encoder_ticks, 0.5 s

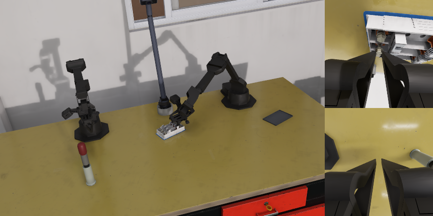R joints 3 -12 110 0 82 91, 353 -454 189, 0 0 -100, 100 4 0, 9. L joints 56 35 80 37 79 -114, 220 24 49, -58 -19 -79, 36 -93 -4, 10. Camera 1875 -343 1095, -86 15 -49, 23 97 -10
2084,1911,3298,2049,2980,3079,9,2681,2450,2956,2464,2952,746,10

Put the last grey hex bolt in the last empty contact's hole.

2084,1911,3298,2049,2980,3079,9,2681,2452,2963,2464,2944,739,0
